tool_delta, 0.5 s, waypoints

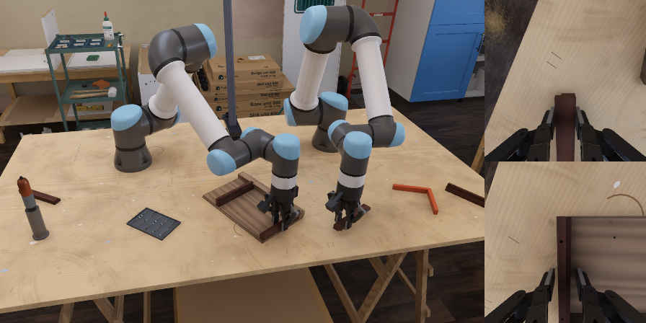R 129 818 955, -1 100 -1, -66 0 75, 32. L 329 809 954, 0 100 0, -66 0 75, 28. Camera 1615, 1 53 85, 100 -1 0

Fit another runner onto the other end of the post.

R508506430482497524505 L512577420525504533490
